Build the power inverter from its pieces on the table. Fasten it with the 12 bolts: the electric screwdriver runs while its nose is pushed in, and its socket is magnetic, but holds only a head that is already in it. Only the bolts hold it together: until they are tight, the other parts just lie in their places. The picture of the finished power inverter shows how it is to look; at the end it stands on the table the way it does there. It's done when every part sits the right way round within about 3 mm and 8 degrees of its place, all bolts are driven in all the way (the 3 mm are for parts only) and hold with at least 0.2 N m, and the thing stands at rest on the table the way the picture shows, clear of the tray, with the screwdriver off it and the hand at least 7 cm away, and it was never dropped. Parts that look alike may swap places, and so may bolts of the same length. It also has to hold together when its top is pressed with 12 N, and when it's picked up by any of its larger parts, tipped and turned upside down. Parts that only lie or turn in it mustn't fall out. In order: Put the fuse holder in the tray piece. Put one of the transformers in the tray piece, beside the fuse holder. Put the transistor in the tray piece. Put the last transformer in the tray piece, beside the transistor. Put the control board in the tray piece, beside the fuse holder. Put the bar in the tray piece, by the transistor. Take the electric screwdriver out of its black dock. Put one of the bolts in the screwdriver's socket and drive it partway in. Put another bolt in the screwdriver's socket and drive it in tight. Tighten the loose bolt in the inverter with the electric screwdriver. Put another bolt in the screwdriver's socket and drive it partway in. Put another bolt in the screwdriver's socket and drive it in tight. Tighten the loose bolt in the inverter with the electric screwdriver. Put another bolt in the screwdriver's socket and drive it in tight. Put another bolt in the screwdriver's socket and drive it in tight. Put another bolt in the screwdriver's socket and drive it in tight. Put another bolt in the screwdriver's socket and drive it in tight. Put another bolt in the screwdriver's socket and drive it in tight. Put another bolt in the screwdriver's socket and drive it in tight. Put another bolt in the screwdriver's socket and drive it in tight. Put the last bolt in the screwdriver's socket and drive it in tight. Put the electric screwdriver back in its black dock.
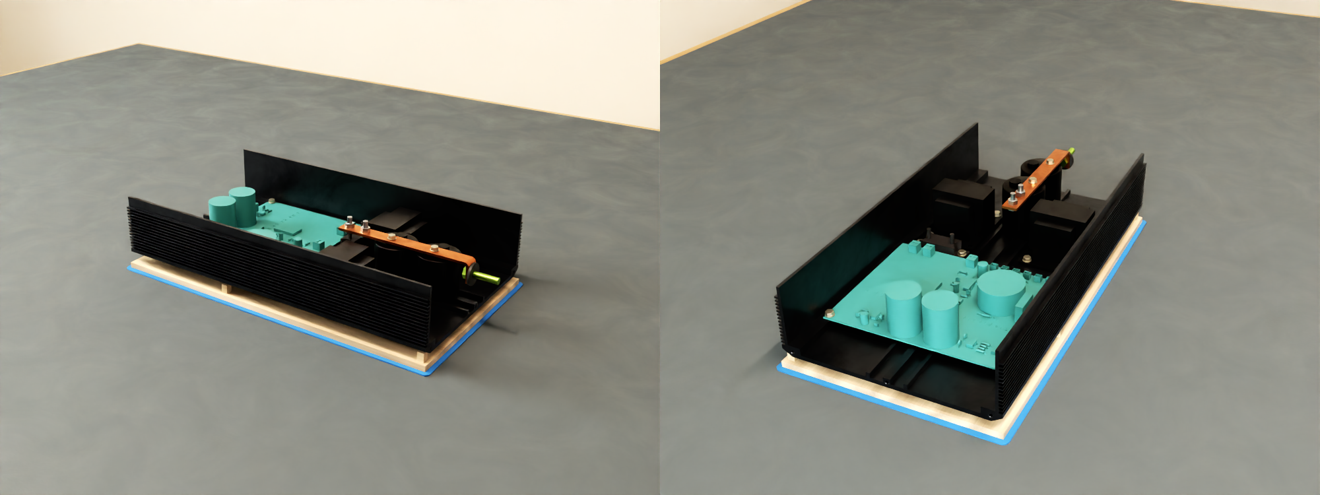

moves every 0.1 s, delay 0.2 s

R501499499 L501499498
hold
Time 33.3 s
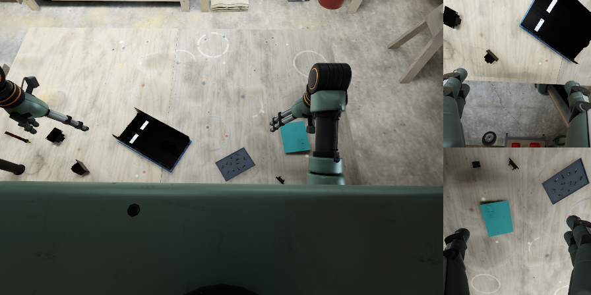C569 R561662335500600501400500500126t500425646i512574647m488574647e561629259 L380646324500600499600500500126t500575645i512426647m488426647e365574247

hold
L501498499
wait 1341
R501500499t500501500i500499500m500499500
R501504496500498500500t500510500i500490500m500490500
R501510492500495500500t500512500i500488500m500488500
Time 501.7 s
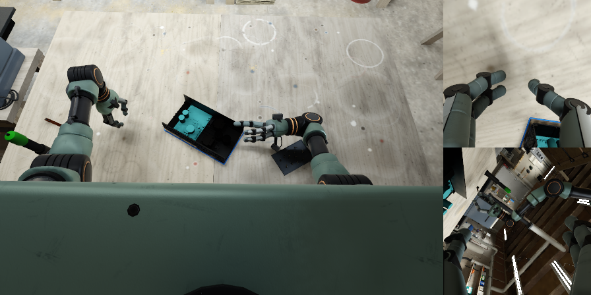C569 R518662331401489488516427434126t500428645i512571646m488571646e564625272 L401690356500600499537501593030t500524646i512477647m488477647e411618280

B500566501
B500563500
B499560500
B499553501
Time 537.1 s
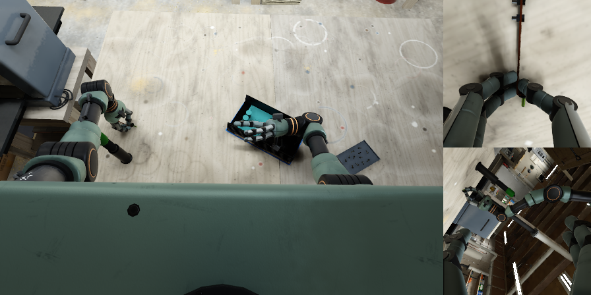C569 R518662331401489488516427434126t500428645i512571646m488571646e569625272 L400707357499600501543500590000t500509645i512493646m488494646e419615285

L500482499t500493497
L501480498i500506498
L501479499
L500481499
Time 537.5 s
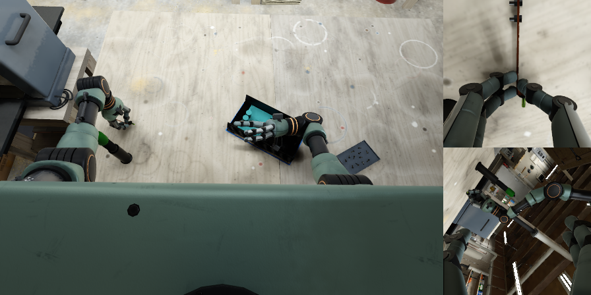C569 R518662331401489488516427434126t500428645i512571646m488571646e569625272 L400700357499600501543500590000t500508645i512493646m488494646e417617281

L499486499
hold
L500498499
hold
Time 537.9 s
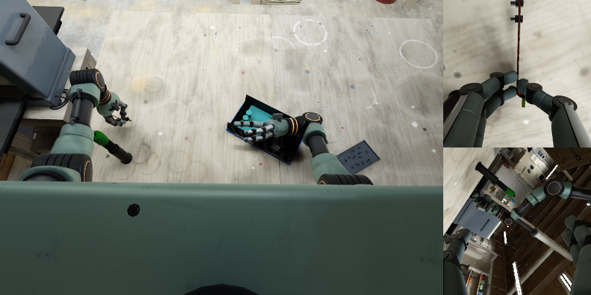C569 R518662331401489488516427434126t500428645i512571646m488571646e569625272 L400693357499600501543500590000t500508645i512493646m488494646e416618280

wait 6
Li500506497
hold
Lm500505499
hold
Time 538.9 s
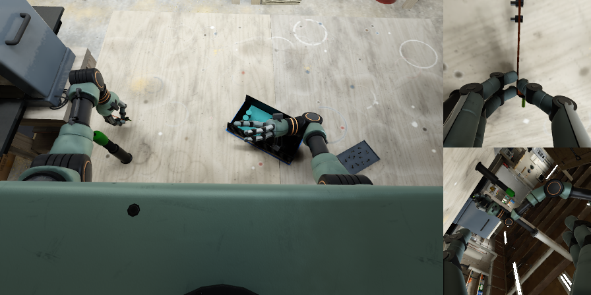C569 R518662331401489488516427434126t500428645i512571646m488571646e569625272 L400694357499600501543500590000t500508645i512493646m488494646e416618280

Li500505498m500505498
hold
hold
hold
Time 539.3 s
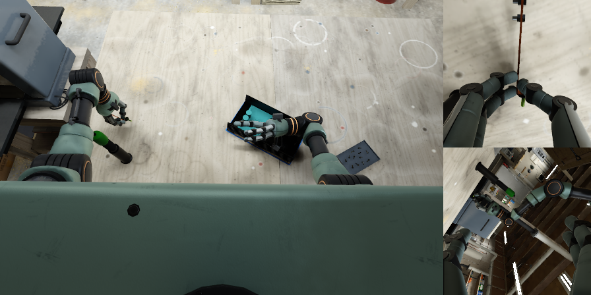C569 R518662331401489488516427434126t500428645i512571646m488571646e569625272 L400694357499600501543500590000t500508645i512493646m488494647e416618280

hold
hold
hold
hold
hold
Rt500499500i500501500m500501500
Rt500498500i500502500m500502500
Rt500498500i500503500m500502500
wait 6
R500499500499500499500t500506500i500494500m500494500 L501498499
R500497503494498497500t500513500i500487500m500487500 L503497500500503500500
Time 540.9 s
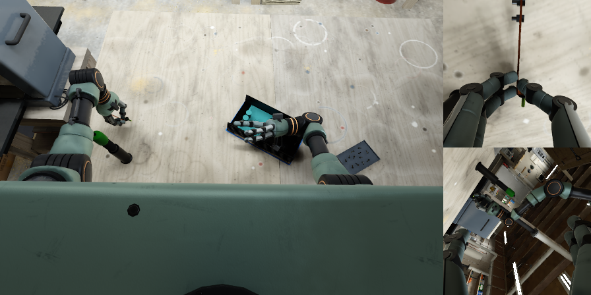C569 R518662331401489488516427434126t500425645i512574646m488574646e569625272 L400694357499600501543500590000t500508645i512493646m488493646e416618280

R501494507488497495500t500512500i500488500m500488500 L506496501500506499500
R501491513478495490500t500509500i500488500m500488500 L510494503501511498500
R501489518470494485500t500506500i500488500m500488500 L513493503501515497500
R501487522465494482500t500505500i500488500m500488500 L516493503501517496500
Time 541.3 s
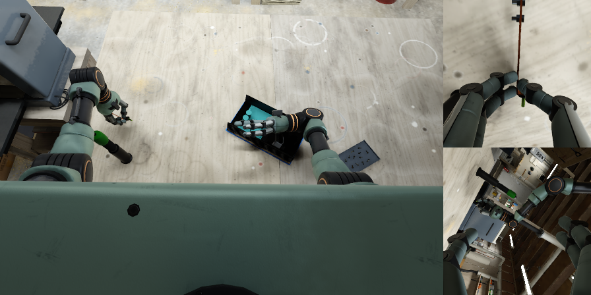C569 R518661334401495485512414450104t500439645i512560647m488560647e569624274 L402692358501600501551499586000t500508645i512493646m488494646e417618280

R501486524462496480500t500505500i500488500m500488500 L517492504502518496500
R501485526461498478500t500507500i500488495m500488494 L517492505502519496500
R501485525462501477500t500508500i500488490m500488490 L516492505503519496500
R501485525463504476500t500509500i500487485m500487485 L516491505503518496500
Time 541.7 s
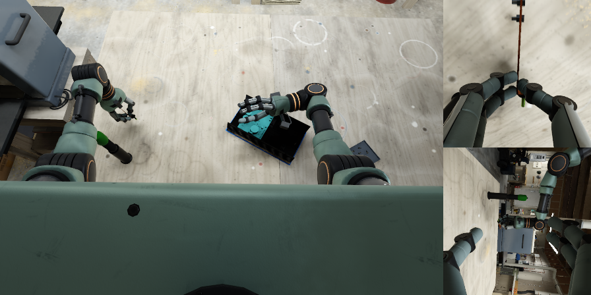C569 R518656345404514477485401501081t500445646i512545645m488544645e569619285 L409690360507600502572494570000t500508645i512493646m488494646e418618281

R500485524464506475500t500509496i500489488m500489489 L516491503503518497500
R500485524465509474500t500509493i500489494m500490494 L517491504503519497500
R500486523466512474500t500509489i500490498m500490498 L517491504503519496500
R499486523467515474500t500513488i500490500m500495500 L516491505504518496500
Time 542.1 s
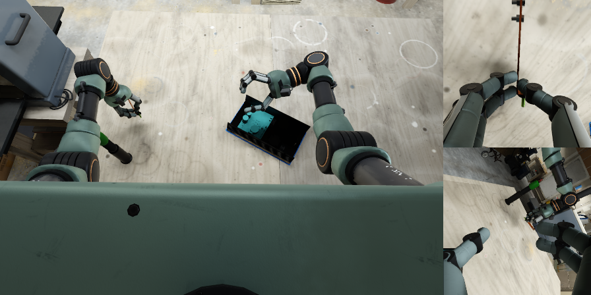C569 R519650356411535472455428552054t500457642i512529631m488529631e566612295 L416687362513599504588487547000t500508645i512493646m488494646e420618281

R499487523469517474500t500511491i500495500m500495500 L516492504504517497500
R500486524470520473500t500509495i500496500m500495500 L516492505505518497500
R500486522473522475500t500506498 L515492505505518497500
R500486520476522477500t500505500 L516492505505519497500
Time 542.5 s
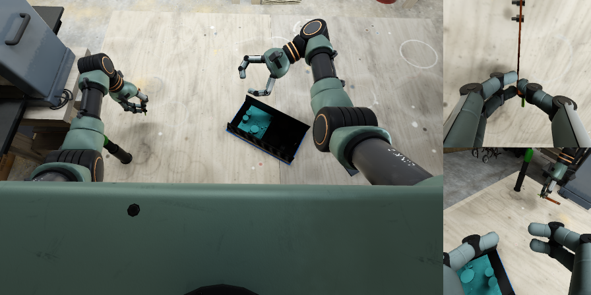C569 R519646367422555471454481587032t500471630i512520631m488521631e563603304 L423683365519598505596480520000t500508645i512493646m488494646e422618282

R501489516481519481500t500505500i500500499m500500499 L517491505505518497500
R501492511487514487500t500504499i500498499m500499499 L517491505505518497500
R501495505493508492500t500506497i500496498m500496498 L517491505506518497500
R501497501497504496500t500508496i500493497m500493497 L517491505506518497500
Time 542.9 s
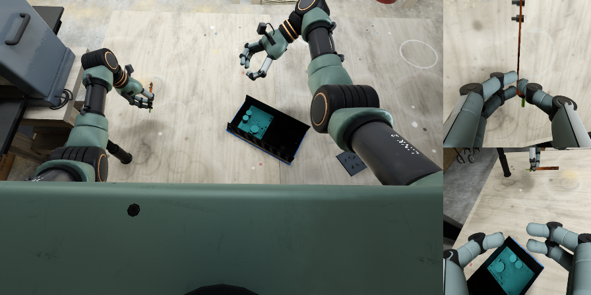C569 R519642375432568474480517596024t500477629i512519630m488519630e560595310 L430680368525597507597475492000t500508645i512493646m488494646e424618284

R500498499t500508497i500493498m500493498 L516491504506517497500
Ri500496499m500496499 L516491504506518497500
Rt500496504i500505503m500505503 L516492504507518497500
Rt500495504 L516492504507517497500
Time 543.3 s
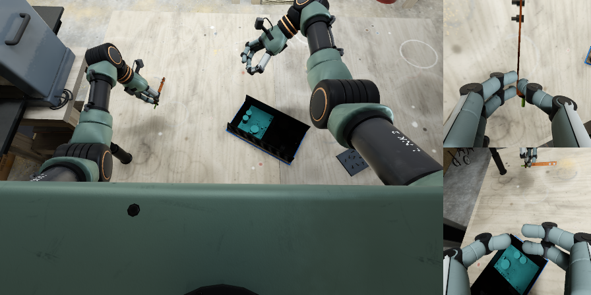C569 R519641376433570474484521597009t500486626i512512628m488512628e559594311 L438677371531595508589473464000t500508645i512493646m488494646e427617286

L515492503507517498500
L515492504507517498500
L516493504508517497500
Ri500501500 L516493504508517497500
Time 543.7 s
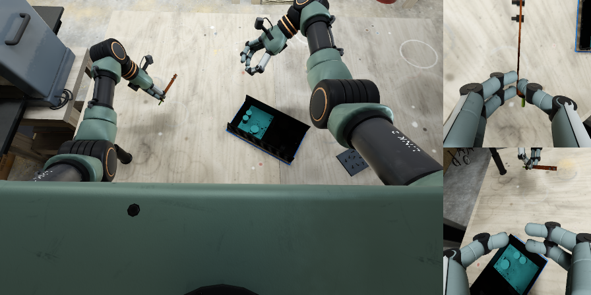C569 R519641376433570474484521597019t500481630i512518631m488518631e559594310 L444674373537593509576476439000t500508645i512493646m488494646e429617288

L516492504508517498500
L516491505508517498500
L516491504509517498500
L515491504509517498500
